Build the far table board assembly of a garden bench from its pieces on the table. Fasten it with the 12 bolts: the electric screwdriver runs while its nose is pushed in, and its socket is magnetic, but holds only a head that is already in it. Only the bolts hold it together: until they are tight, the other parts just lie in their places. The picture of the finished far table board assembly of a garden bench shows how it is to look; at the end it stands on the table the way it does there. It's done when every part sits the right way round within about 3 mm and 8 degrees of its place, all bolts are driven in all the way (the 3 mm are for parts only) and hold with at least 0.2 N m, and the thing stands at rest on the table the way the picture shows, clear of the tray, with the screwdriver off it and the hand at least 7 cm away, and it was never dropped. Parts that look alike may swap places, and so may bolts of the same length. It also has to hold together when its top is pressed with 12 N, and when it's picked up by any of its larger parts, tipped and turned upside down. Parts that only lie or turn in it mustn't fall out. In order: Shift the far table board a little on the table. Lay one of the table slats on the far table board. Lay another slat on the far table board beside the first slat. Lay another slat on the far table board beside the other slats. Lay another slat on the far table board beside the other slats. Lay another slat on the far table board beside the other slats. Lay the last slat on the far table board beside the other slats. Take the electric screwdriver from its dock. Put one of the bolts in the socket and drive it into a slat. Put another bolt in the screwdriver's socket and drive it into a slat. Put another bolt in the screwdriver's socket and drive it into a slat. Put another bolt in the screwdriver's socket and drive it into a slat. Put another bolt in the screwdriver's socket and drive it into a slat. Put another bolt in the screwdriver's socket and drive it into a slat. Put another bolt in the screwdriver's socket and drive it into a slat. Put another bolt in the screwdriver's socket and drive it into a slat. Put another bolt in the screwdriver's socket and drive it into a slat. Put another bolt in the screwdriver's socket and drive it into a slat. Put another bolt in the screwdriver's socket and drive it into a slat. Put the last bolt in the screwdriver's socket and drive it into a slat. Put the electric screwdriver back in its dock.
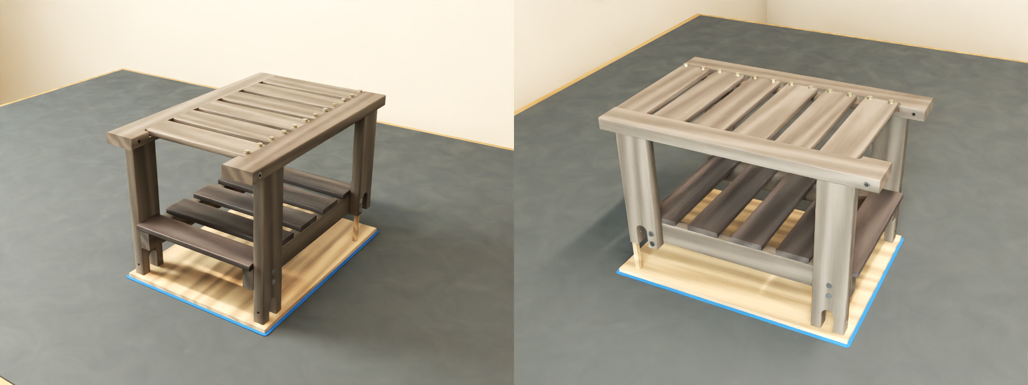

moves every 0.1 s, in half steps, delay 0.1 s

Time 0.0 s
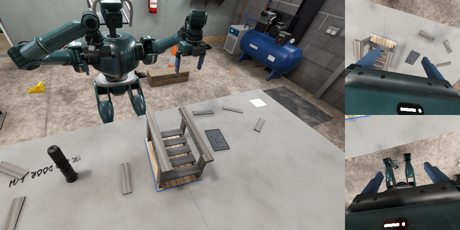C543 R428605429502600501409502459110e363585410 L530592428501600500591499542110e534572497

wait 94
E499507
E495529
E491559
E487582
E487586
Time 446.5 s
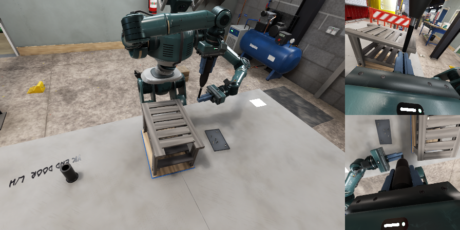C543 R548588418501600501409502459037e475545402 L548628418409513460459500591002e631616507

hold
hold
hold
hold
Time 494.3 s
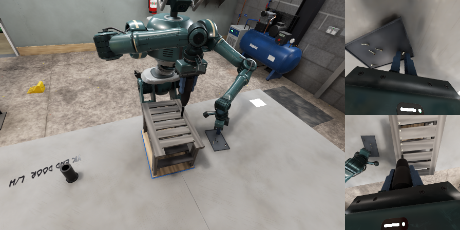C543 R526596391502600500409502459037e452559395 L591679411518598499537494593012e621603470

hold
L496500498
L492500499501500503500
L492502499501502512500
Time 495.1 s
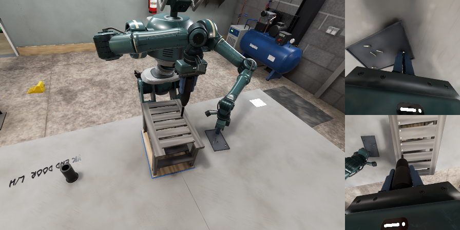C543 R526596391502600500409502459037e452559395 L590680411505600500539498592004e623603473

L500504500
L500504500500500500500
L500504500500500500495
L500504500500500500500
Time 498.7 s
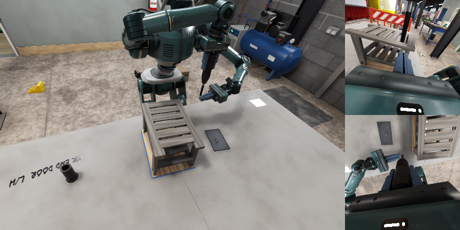C543 R549582417501600501409502459037e476544403 L550627419409512460460501592002e631615508

L495502496
hold
L498500499
hold
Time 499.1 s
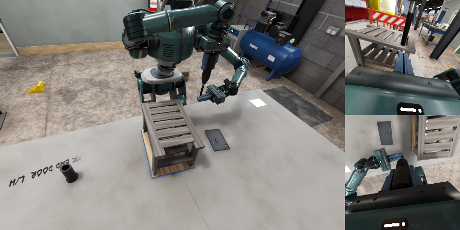C543 R549583417502600501409502459037e476544403 L548628418409511460460500592002e631616507

hold
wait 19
R498502504
R495510506
R492514507
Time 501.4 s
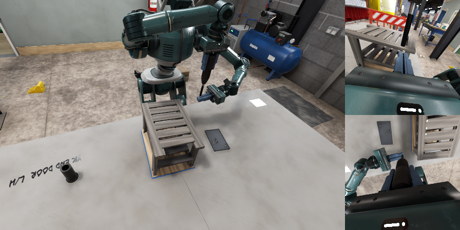C543 R549583418502600501409502459037e476544403 L548628418409511460460500592002e631616507

R493514506
R496514505 L500498500
R499512502
R500508500
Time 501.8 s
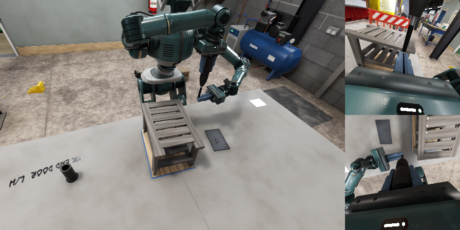C543 R547587419502600501409502459037e475546402 L548628418409511460460500592002e631616507

R500508500
R500508500
R499508502
hold
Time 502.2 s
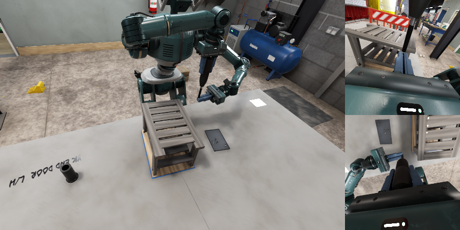C543 R548588419502600501409502459037e475546401 L548628418409512460460500592002e631616507

hold
hold
hold
R500502500
R500500500
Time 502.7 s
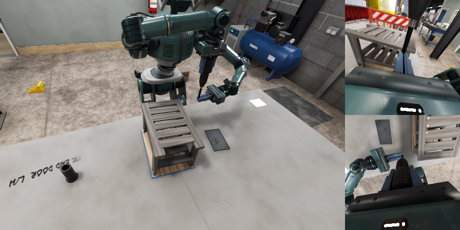C543 R547588419502600500409502459037e475546401 L548628418409512460460500592002e631616507

R500498500
hold
hold
hold
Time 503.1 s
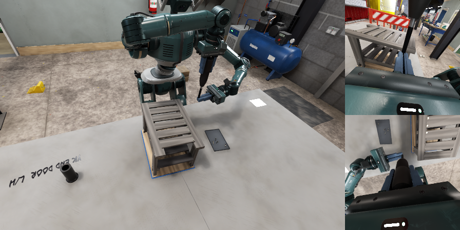C543 R548587419502600501409502459037e475546401 L548628418409512460460500592002e631616507

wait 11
R500498500
R500496500 L500498500499500502514
R499496502 L500500500499500502510
hold
R500496500
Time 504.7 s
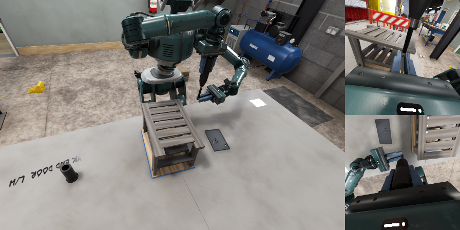C543 R547587419501600501409502459037e475546401 L548627418409511460460500592014e631617507

hold
hold
hold
R500490500
R500484500 L501500503
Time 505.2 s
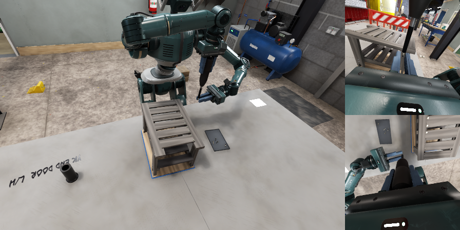C543 R547587419501600501409502459037e475546401 L548628418409511460460500592012e630617507

R501480503 L512498508
R499476502 L528498510501500498500
R495478496 L549506509507498494500
R488484488e486490502 L565522503517498486500
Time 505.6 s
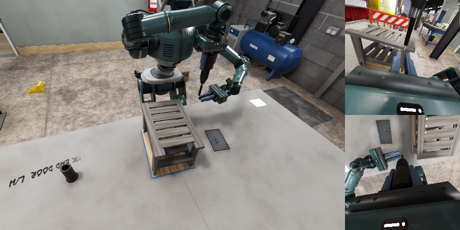C543 R547583419502600501409502459037e475545402 L552628420409512460460499591012e631616509

R471498472 L572546486538496469500
R452510455 L571568468556490453500
R441518441 L570580457562482445500
R436518436 L567586453561478442500e499440414
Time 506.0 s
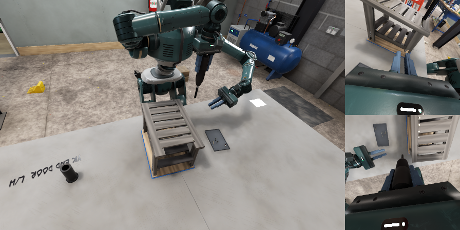C543 R540584411502600501409502459037e468545401 L569638416420548464452482586012e636605507

R436516438 L566586451559472441500
R440514443 L566582451556468439500
R457516459 L567580449551464435500
R474516475 L567576449545464435500
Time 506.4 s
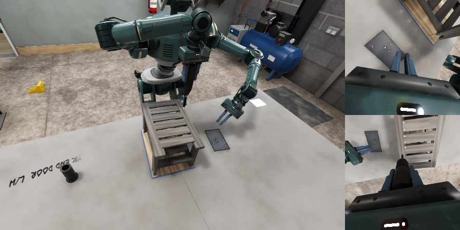C543 R526588398502600501409502459037e454551397 L583655405457588481425477562012e633594486

R490510489 L564576450535466441500
R499504497 L555576455526472452500
L535566472513484471500
L512552488
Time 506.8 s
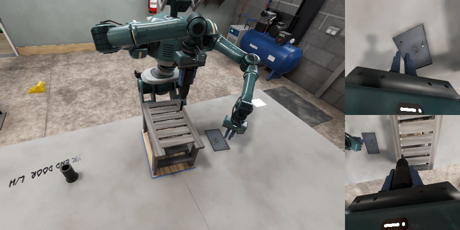C543 R524591396502600501409502459037e451554397 L596670395498600499408499539012e618592463

R501498503 L502534496
hold
R500498500 L497504501
L497502501
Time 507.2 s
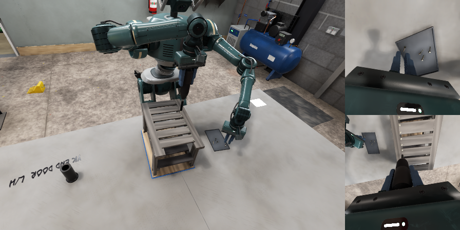C543 R524591396502600501409502459037e451554397 L597676394500600500408500539012e614596460

hold
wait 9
L500500500
hold
hold
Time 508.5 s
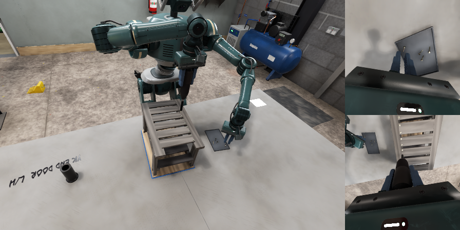C543 R524591396502600501409502459037e451554397 L597676394500600500408500539012e614596460

hold
hold
hold
hold
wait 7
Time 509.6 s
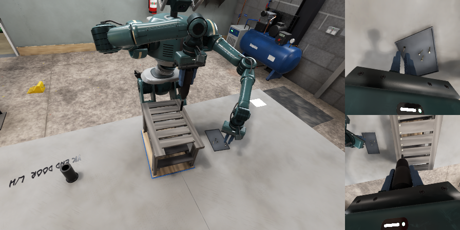C543 R524591396502600501409502459037e451554397 L597676394500600500408500539012e614596460

hold
hold
hold
hold
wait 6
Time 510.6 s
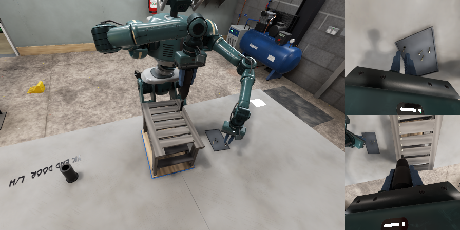C543 R524591396502600501409502459037e451554397 L597676394500600500408500539012e614596460

hold
hold
hold
hold
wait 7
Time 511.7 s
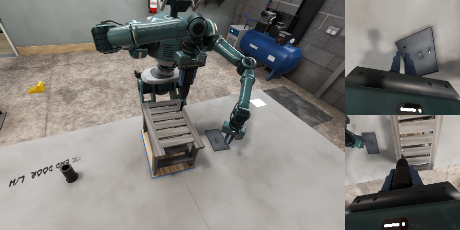C543 R524591396502600501409502459037e451554397 L597676394500600500408500539012e614596460

hold
hold
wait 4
R498500505e495494502
R496502509
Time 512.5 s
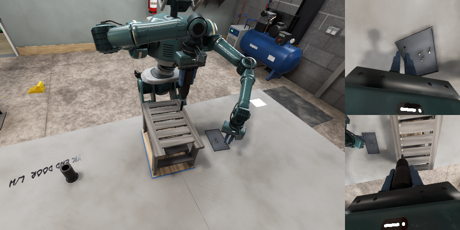C543 R524591396502600501409502459037e451554397 L597676394500600500408500539012e614596460

R497502507
R498502504
R500502500
R500502500
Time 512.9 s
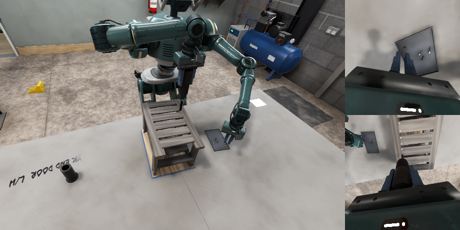C543 R524592397502600501409502459037e450553397 L597676394500600500408500539012e614596460

R500502500
R499502502
hold
hold
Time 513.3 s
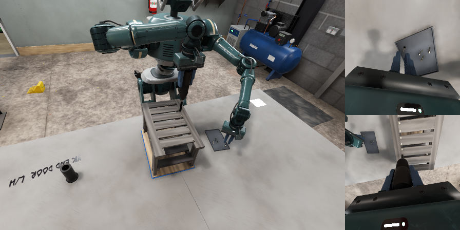C543 R524593397502600501409502459037e450554397 L597676394500600500408500539012e614596460

hold
hold
hold
hold
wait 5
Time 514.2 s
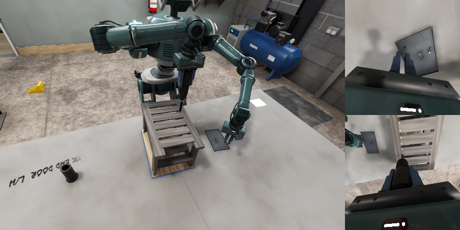C543 R524593397502600501409502459037e450554397 L597676394500600500408500539012e614596460

hold
R500498500
R500504500
R500508500
R500508500
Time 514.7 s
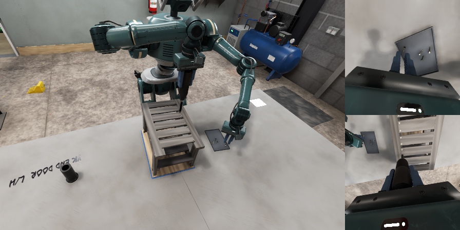C543 R524593397502600501409502459037e450554397 L597676394500600500408500539012e614596460

R500508500
R500510500
hold
hold
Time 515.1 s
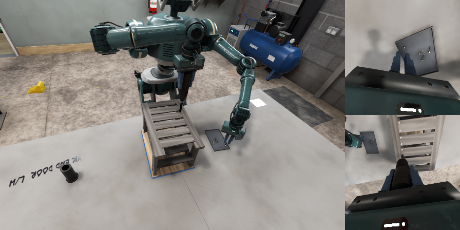C543 R524595397502600500409502459037e450555396 L597676394500600499408500539012e614596460

hold
hold
hold
R500506500e504530491
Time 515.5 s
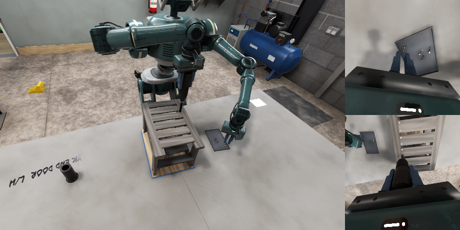C543 R524595397502600501409502459037e450555396 L597676394500600499408500539012e614596460

R500508500
hold
hold
hold
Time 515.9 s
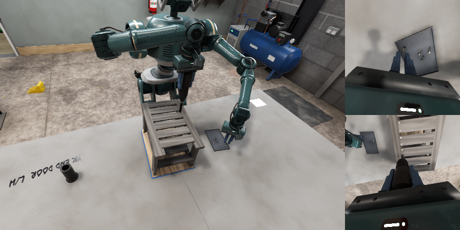C543 R524595397502600501409502459037e450558395 L597676394500600500408500539012e614596460

R500508500
hold
hold
hold
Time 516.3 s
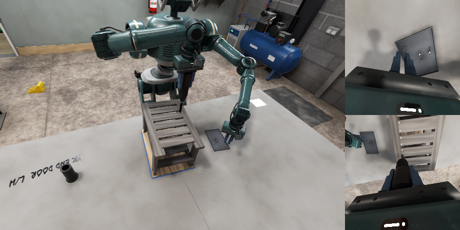C543 R524595397502600500409502459036e450558395 L597676394500600499408500539012e614596460

R500508500
hold
hold
hold
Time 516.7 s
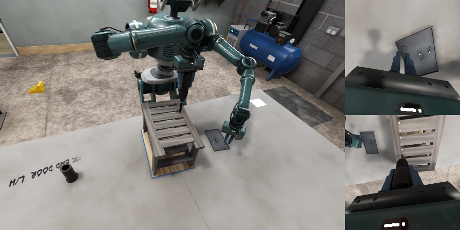C543 R524595397502600500409502459037e450558395 L597676394500600499408500539012e614596460

hold
R500508500
hold
hold
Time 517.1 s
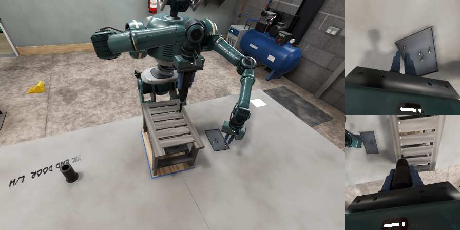C543 R524595397502600500409502459037e450559395 L597676394500600499408500539012e614596460

R500508500
hold
hold
R500508500
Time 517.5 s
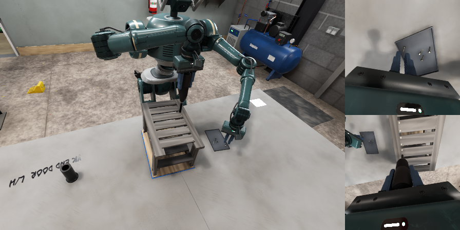C543 R524595397502600500409502459037e450559395 L597676394500600499408500539012e614596460

hold
hold
hold
hold
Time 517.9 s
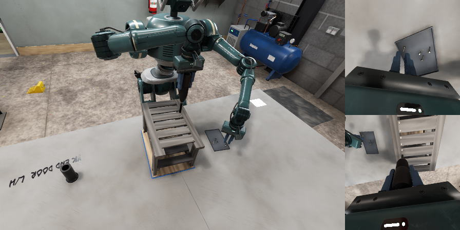C543 R524596397502600500409502459037e450559395 L597676394500600499408500539012e614596460

R500508500
R500508500
hold
hold
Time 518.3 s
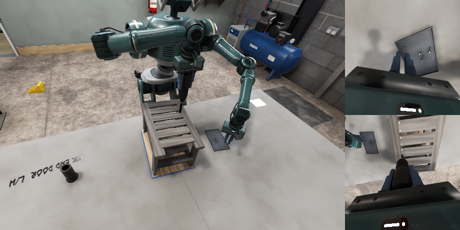C543 R524596397502600500409502459037e450559395 L597676394500600499408500539012e614596460

R500508500 L498502499503500497500
L497504497509502491500
L498506495511502485500
L499510493513502482500
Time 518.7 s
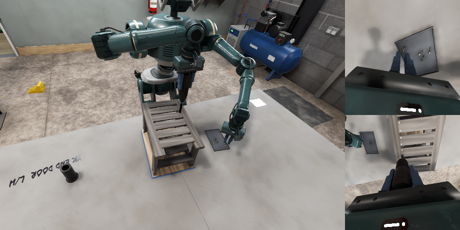C543 R524596397502600500409502459037e450559395 L597677394503600502408502539012e612596458

R500508500 L498512495512502483500
L497510497509500491500
L501508498
R500508500
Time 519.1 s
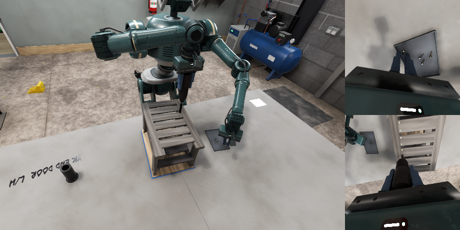C543 R524596397502600500409502459037e450559395 L596678392514598510409509541012e603598453

hold
L498500499500502500495
hold
L500500500
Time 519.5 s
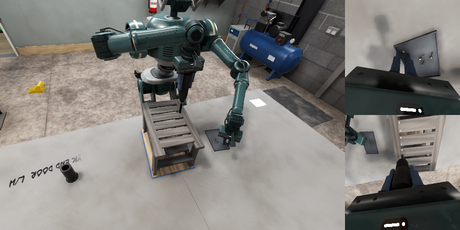C543 R524596397502600500409502459037e450559395 L596679392514598511409509541011e603598453

R500508500
R500508500
L499500497
L495500496
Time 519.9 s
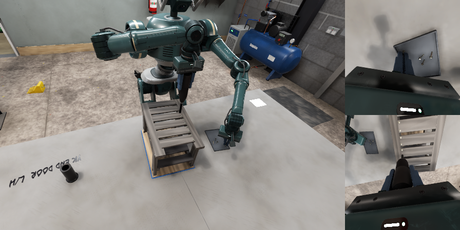C543 R524596397502600500409502459037e450559395 L596679392514598511409509541004e603598453

R500508500 L492502494
L492502494499498502500
L494502495493498510500
L496504498486500518500
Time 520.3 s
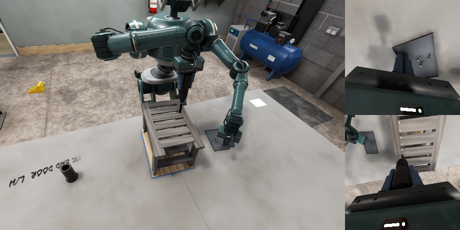C543 R524596397502600500409502459037e450559395 L595679391514598511409508541004e602598452

R500508500 L500506500485500519500
L500506500489500515500
L499504497494500508500
hold
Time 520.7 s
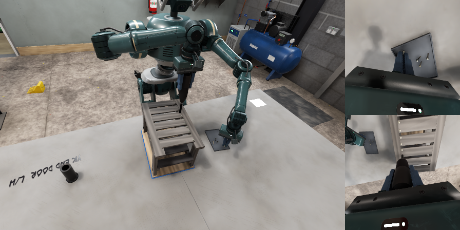C543 R524596397502600500409502459037e450559395 L594680391501600501408501540004e609599457

hold
L500502500500500500495
hold
hold
